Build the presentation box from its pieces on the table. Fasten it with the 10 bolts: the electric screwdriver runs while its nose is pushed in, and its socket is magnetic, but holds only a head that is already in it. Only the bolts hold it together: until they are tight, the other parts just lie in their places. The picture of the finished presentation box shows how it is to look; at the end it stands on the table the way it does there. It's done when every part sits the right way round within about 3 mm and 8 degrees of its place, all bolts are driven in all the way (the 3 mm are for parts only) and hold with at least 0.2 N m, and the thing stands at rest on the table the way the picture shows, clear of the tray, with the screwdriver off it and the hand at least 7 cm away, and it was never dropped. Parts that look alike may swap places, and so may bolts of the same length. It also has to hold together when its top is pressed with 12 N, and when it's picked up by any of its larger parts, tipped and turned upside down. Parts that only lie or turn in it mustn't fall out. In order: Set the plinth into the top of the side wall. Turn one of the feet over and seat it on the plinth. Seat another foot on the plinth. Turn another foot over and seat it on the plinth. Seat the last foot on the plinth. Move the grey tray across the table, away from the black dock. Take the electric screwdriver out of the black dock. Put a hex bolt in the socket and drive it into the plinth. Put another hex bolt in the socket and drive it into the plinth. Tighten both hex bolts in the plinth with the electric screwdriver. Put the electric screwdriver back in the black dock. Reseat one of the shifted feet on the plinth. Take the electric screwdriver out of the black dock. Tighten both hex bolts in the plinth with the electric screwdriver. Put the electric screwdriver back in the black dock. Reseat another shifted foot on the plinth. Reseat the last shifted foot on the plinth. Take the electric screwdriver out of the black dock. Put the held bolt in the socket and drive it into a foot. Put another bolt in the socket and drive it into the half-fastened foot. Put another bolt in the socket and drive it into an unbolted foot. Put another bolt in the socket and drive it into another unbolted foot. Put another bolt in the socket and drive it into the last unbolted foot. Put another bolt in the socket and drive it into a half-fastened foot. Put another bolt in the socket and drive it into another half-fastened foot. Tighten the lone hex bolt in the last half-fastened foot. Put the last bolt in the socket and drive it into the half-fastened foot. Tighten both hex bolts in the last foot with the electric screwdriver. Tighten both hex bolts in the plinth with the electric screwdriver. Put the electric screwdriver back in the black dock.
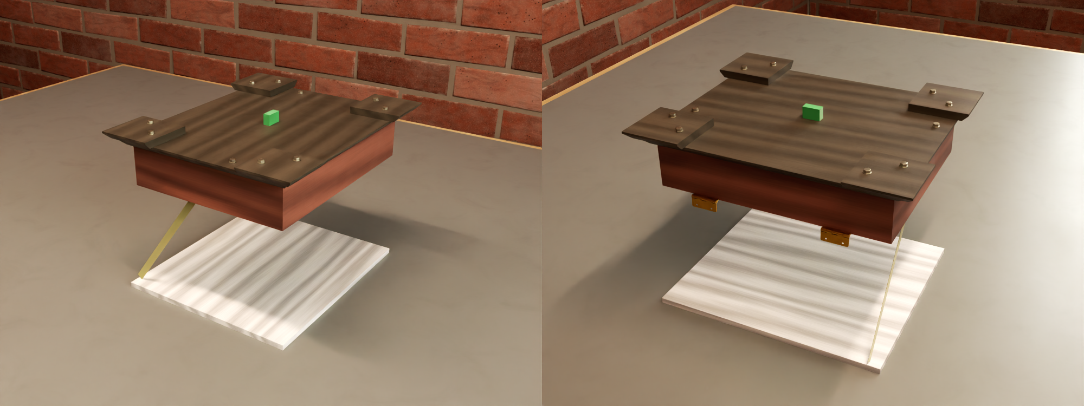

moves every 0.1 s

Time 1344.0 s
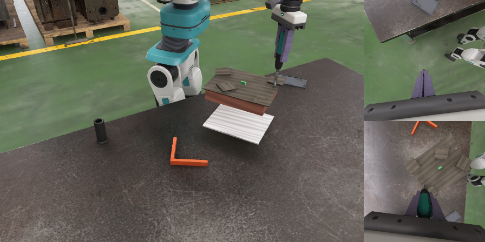C537 R588628511501600499469501595028e514567520 L626640698500600501404500472002e584594755

hold
hold
hold
hold
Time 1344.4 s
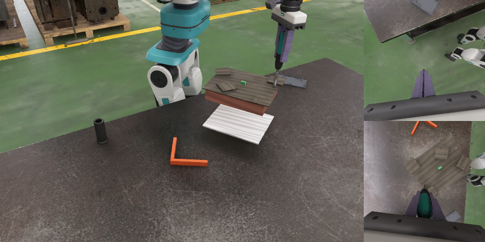C537 R588628511501600499469501595028e513567520 L626640698500600501404500472002e584594755

hold
hold
hold
R499500500501500501500
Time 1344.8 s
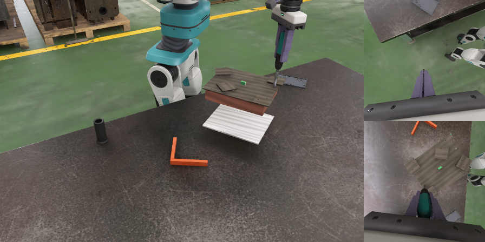C537 R588628511501600499469501595028e513567520 L626640698500600501404500472002e584594755

hold
hold
R499500501
hold
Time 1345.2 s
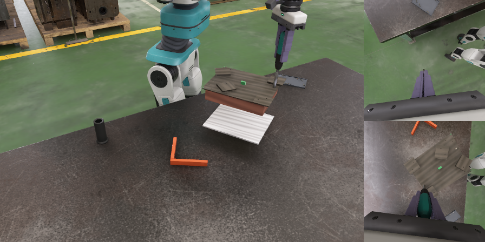C537 R588628511501600500469501595028e514567520 L626640698500600501404500472002e584594755

hold
hold
hold
hold
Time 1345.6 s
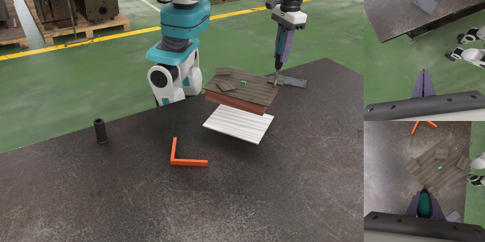C537 R588628511501600500469501595028e513567520 L626640698500600501404500472002e584594755

hold
hold
hold
hold
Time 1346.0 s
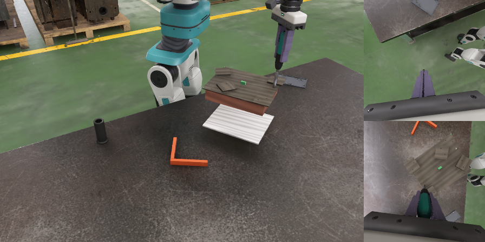C537 R588628511501600500469501595028e513567520 L626640698500600501404500472002e584594755

hold
hold
hold
hold
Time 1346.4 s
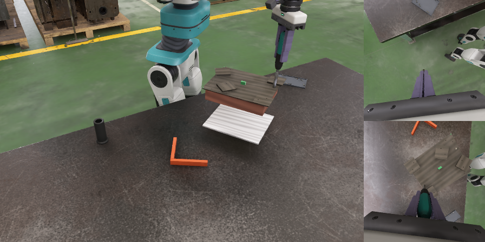C537 R588628511501600500469501595028e513567520 L626640698500600501404500472002e584594755

hold
hold
hold
hold
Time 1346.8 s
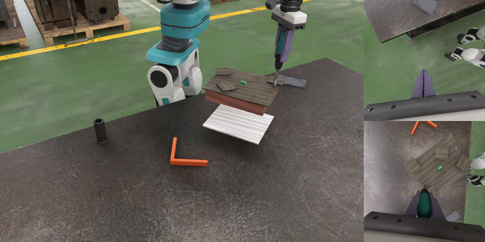C537 R588628511501600500469501595028e513567520 L626640698500600501404500472002e584594755

hold
hold
hold
hold
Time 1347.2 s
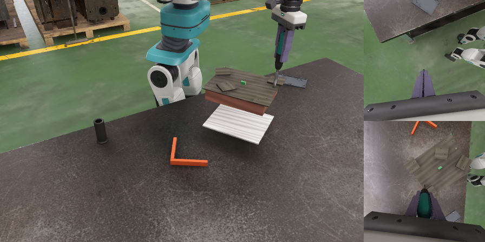C537 R588628511501600500469501595028e513567520 L626640698500600501404500472002e584594755

hold
hold
hold
hold
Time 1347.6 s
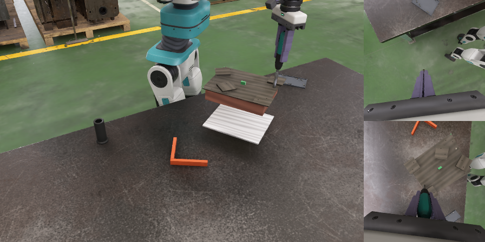C537 R588628511501600500469501595028e513567520 L626640698500600501404500472002e584594755

hold
hold
hold
hold
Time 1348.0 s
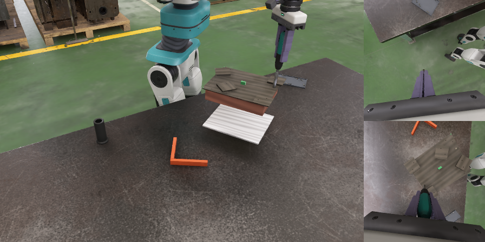C537 R588628511501600500469501595028e513567520 L626640698500600501404500472002e584594755

hold
hold
hold
hold
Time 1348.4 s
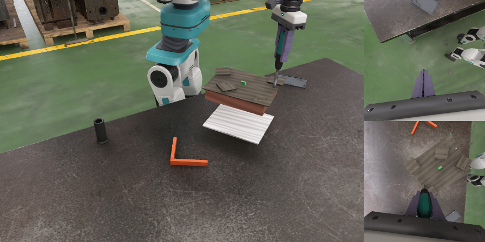C537 R588628511501600500469501595028e513567520 L626640698500600501404500472002e584594755

hold
hold
hold
hold
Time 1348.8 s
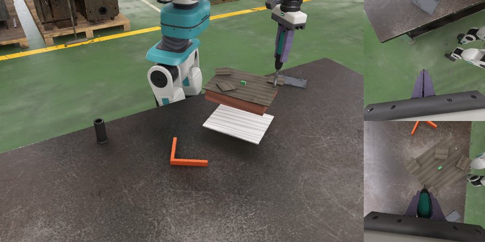C537 R588628511501600500469501595028e513567520 L626640698500600501404500472002e584594755

hold
hold
hold
hold
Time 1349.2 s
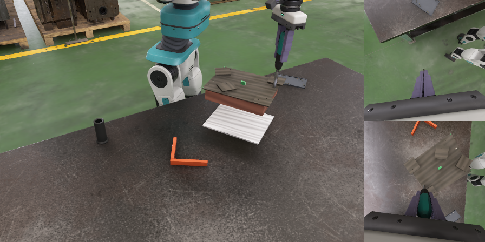C537 R588628511501600500469501595028e513567520 L626640698500600501404500472002e584594755

hold
hold
hold
hold
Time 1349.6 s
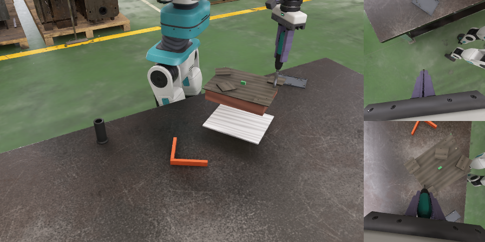C537 R588628511501600500469501595028e513567520 L626640698500600501404500472002e584594755

hold
hold
hold
hold
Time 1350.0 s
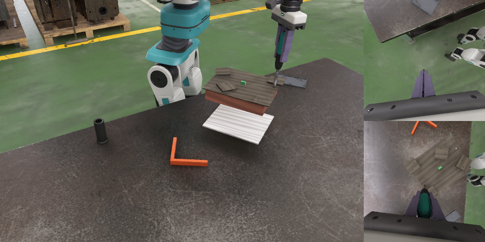C537 R588628511501600500469501595028e514567520 L626640698500600501404500472002e584594755

hold
hold
hold
hold
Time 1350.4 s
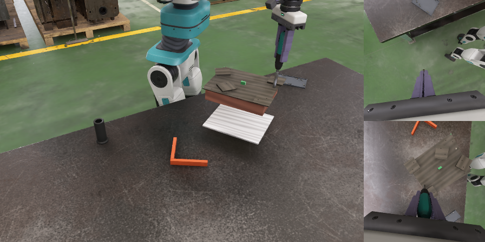C537 R588628511501600500469501595028e514567520 L626640698500600501404500472002e584594755

hold
hold
hold
hold
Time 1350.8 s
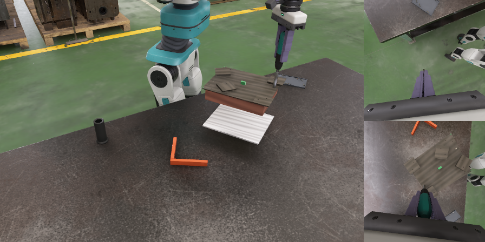C537 R588628511501600500469501595028e514567520 L626640698500600501404500472002e584594755

hold
hold
hold
hold
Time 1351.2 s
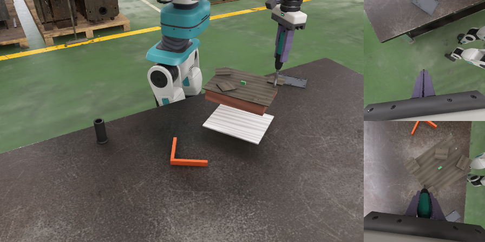C537 R588628511501600500469501595028e514567520 L626640698500600501404500472002e584594755

hold
hold
hold
hold
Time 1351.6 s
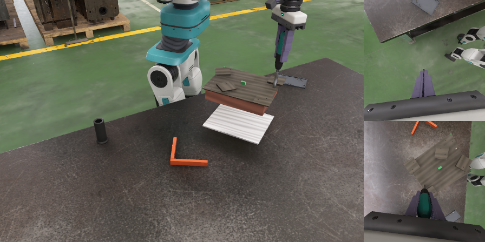C537 R588628511501600500469501595028e514567520 L626640698500600501404500472002e584594755

hold
hold
hold
hold
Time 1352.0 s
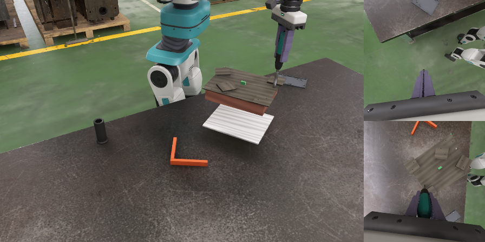C537 R588628511501600500469501595028e514567520 L626640698500600501404500472002e584594755

hold
hold
hold
hold
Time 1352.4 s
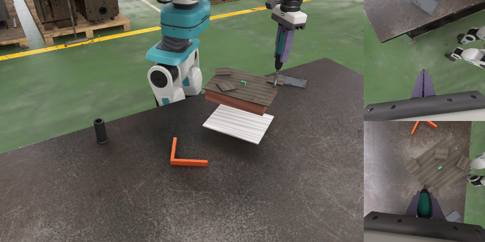C537 R588628511501600500469501595028e514567520 L626640698500600501404500472002e584594755

hold
hold
hold
hold
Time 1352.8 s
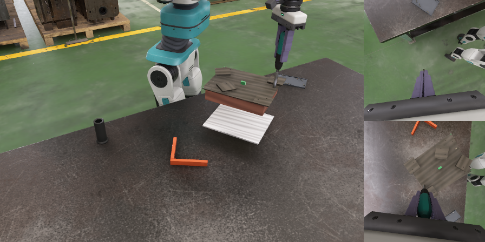C537 R588628511501600500469501595028e514567520 L626640698500600501404500472002e584594755

hold
hold
hold
hold
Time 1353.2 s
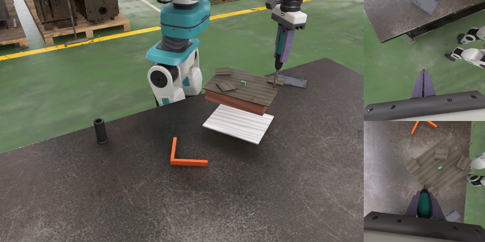C537 R588628511501600500469501595028e514567520 L626640698500600501404500472002e584594755

hold
hold
hold
hold
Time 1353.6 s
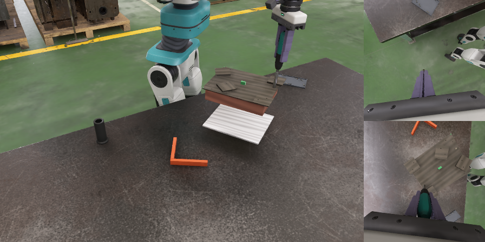C537 R588628511501600500469501595028e514567520 L626640698500600501404500472002e584594755

hold
hold
hold
hold
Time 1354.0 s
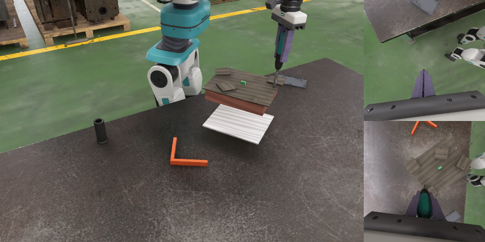C537 R588628511501600500469501595028e514567520 L626640698500600501404500472002e584594755

hold
R499499500
R499496501
R499493501
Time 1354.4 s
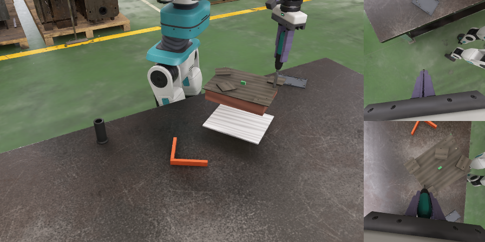C537 R588628511501600500469500595028e514567520 L626640698500600501404500472002e584594755

R499488501
R499484501
R499484501500496500500
R497485500500490500500
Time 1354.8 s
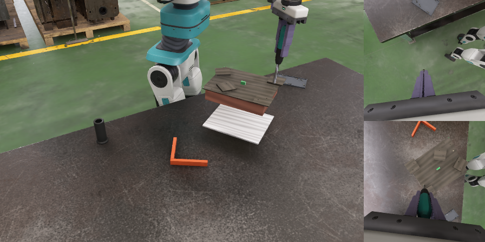C537 R588622512500600500466500594028e514565521 L626640698500600501404500472002e584594755

R493488501500479500500
R490492501500469500500
R488496502500460500500
R486499504500454500500
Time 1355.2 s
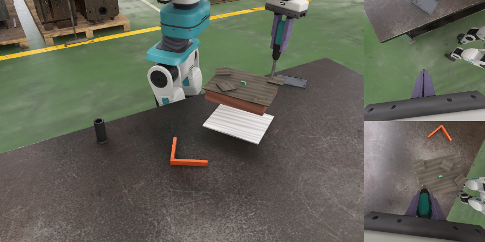C537 R584618512500600500429500570028e511564520 L626640698500600501404500472002e584594755

R484500505500451500500e482501493
R484499504500451500500
R484498504500451500500
R484499504501451500500
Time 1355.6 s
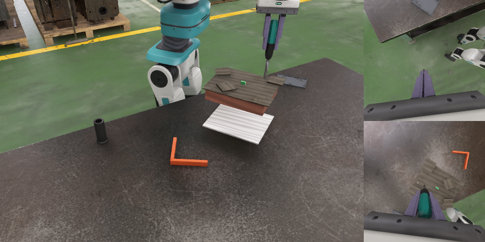C537 R576618514500600500400500502028e503566517 L626640698500600501404500472002e584594755

R484499504501451500500
R484499504500451500500
R483498504500451500500
R482498504500450500500e484502497
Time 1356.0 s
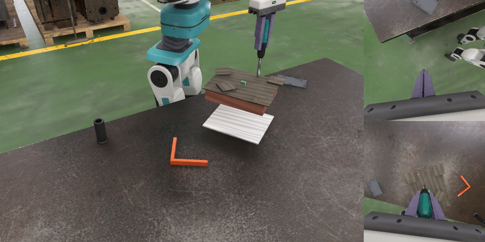C537 R569618515500600500426500433028e496568514 L626640698500600501404500472002e584594755

R483498504500450500500
R485498505500451500500
R484499504501451501500
R483500503501451501500
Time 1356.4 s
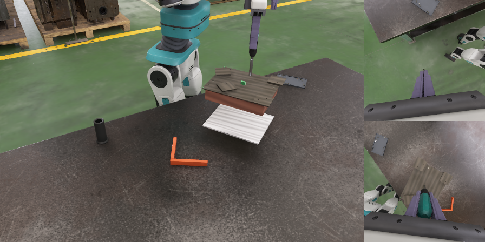C537 R562618517500600500492500400028e490570513 L626640698500600501404500472002e584594755

R483499504500451500500e484503498
R483499504500450500500
R484499504500450500500
R485500504500451501500
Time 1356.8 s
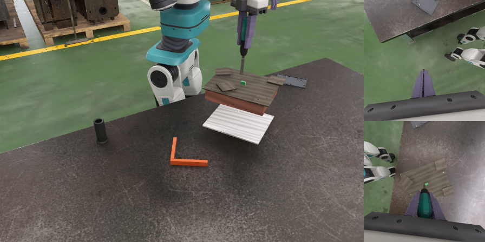C537 R555618519500600500563500423028e483573512 L626640698500600501404500472002e584594755

R485499503500451501500
R485499503501451500500e486503500
R485499504501451500500
R485499504500451500500
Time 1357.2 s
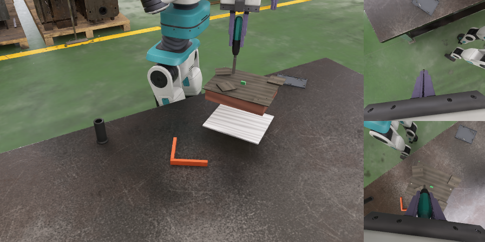C537 R549618520500600500599500487028e477575512 L626640698500600501404500472002e584594755

R485500504500450501500
R485499503500450501500
R484499503500451500500
R483499504500451500500e484503502
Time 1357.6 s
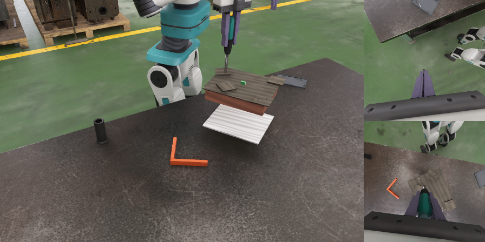C537 R542618522500600500581500559028e472578512 L626640698500600501404500472002e584594755

R484501504500453500500
R487503504500456500500
R490508503500465501500
R492510502500475501500
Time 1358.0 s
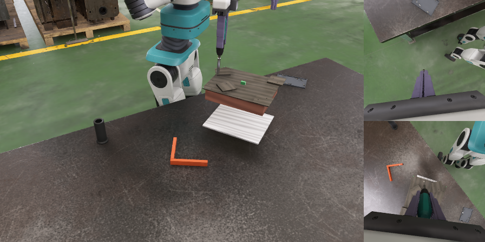C537 R536620524500600500529500596028e466580513 L626640698500600501404500472002e584594755

R495510501500486500500
R498509500500494500500
R500505499
hold
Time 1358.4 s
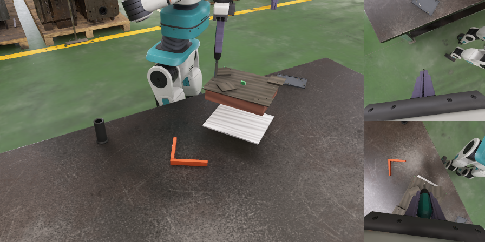C537 R534624524500600500515500599028e464581513 L626640698500600501404500472002e584594755

hold
hold
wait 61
R500501500
R500503500
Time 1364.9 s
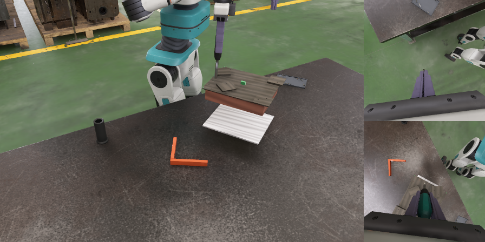C537 R534625524500600500516500599028e464582513 L626640698500600501404500472002e584594755

R499504501
R498503501
R498501501
R497500501
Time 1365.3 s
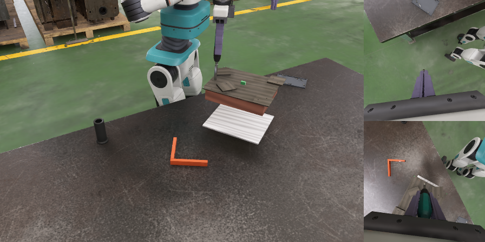C537 R534626524500600500516500599028e463582514 L626640698500600501404500472002e584594755

R496500501
R496499501
R497499500
R498499500
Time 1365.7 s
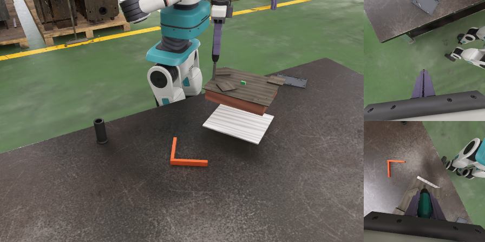C537 R532626524500600500516500599028e462583514 L626640698500600501404500472002e584594755

hold
hold
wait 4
R500501500
R500503500500502500500
